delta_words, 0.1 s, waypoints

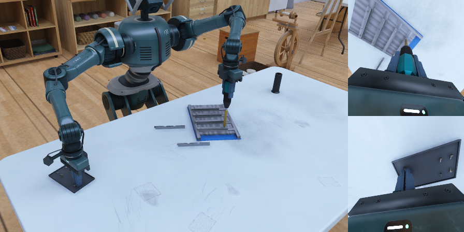R -326 800 886, 0 100 0, -75 0 66, 2. L 249 616 1262, 1 100 -1, 48 -1 -88, 33. Base. Camera 1575, 1 50 86, 100 -3 0

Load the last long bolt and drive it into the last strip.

R down 2 tipaway 0 close 2 L left 1 tipaway 0 close 33 B500500500
